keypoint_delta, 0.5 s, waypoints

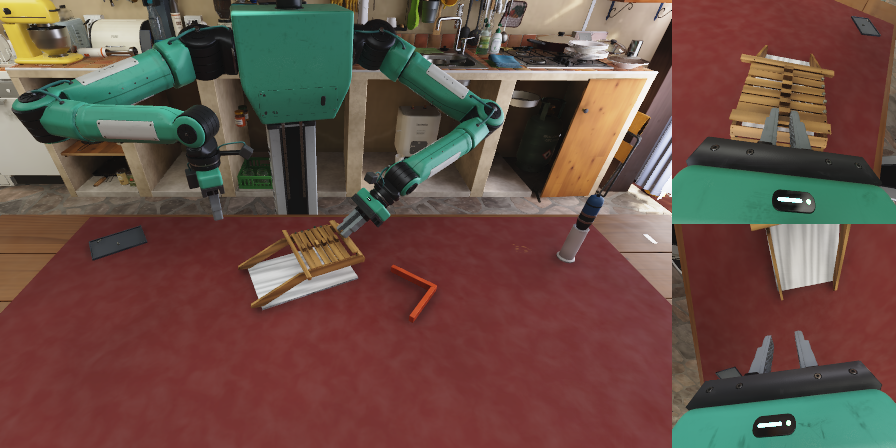R -283 484 701, 0 100 1, 41 1 -91, 32. L 26 590 763, -74 58 -35, -41 2 91, 17. Base. Camera 700, 0 60 80, 100 -1 0

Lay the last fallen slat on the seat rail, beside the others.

R500500500 L500509500503498493495499509 B500500500
